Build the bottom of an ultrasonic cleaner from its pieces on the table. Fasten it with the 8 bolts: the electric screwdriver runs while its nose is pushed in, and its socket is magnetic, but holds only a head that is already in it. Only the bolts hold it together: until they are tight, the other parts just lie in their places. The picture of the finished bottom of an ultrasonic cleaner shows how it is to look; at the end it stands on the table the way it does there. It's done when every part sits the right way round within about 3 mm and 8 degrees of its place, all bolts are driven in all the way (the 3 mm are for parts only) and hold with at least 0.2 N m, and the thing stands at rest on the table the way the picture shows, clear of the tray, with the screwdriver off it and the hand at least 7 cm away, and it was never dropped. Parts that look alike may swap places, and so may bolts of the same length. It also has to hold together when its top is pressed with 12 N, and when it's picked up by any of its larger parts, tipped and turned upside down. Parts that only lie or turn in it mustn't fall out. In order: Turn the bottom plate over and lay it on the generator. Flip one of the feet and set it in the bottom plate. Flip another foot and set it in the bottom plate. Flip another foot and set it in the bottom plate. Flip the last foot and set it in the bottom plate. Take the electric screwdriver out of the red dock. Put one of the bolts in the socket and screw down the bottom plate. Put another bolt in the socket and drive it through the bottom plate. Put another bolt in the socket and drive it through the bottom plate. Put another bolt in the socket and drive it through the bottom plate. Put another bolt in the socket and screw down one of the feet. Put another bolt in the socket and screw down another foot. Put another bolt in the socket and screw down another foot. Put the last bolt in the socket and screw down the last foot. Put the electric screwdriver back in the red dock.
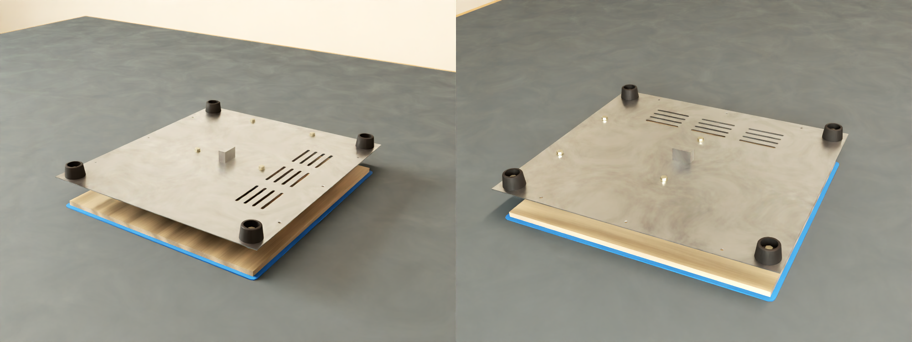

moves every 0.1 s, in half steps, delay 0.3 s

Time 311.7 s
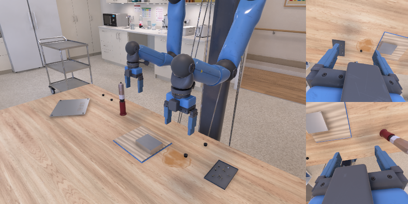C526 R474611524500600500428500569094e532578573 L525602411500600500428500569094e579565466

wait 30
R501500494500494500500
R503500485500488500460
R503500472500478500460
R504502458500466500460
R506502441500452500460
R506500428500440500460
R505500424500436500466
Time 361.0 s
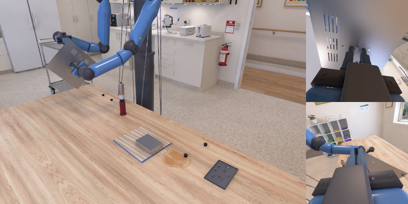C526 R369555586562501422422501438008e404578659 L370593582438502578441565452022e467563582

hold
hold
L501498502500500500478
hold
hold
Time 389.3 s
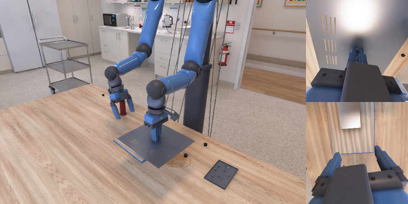C526 R464635493528593477436500423094e487567576 L504633435501600500571500570007e549575501

L464536586501502502500
L465536583
L469534585
L472530582
L479530572
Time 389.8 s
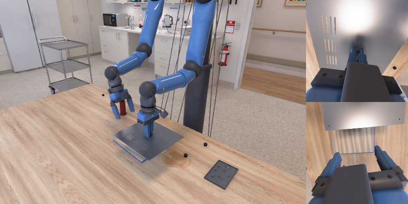C526 R464635493528593477436500423094e487567576 L495642456501600500572500570007e553577511

L483530561
L485532548501502502500
L488532536
L492524519
L498518507
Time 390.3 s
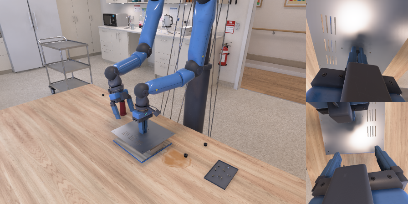C526 R464635493528593476436500423094e487567576 L488652477500600500572500569007e556578516

L501510502
L503504500
L502500499
hold
L500498500
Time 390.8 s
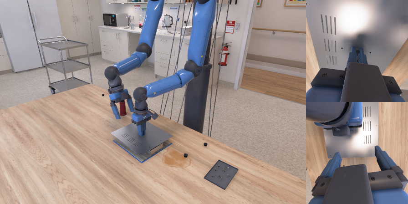C526 R464635493528593476436500423094e487567576 L486659482500600500572500569007e555578516

hold
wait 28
L502502499
L505508496497500500500
L505508496
L503506500
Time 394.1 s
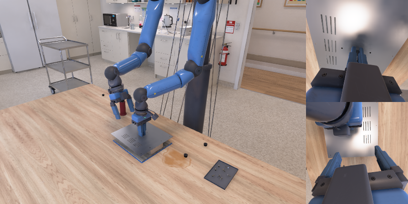C526 R464635493528593476436500423094e487567576 L486660482500600500572500569007e555578516

L500502500
L500502500
L500502500
hold
L500500500
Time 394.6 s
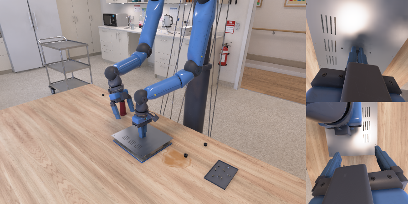C526 R464635493528593476436500423094e487567576 L487662481500600499572501569007e554577516

L500502500
hold
L500502500
hold
hold
hold
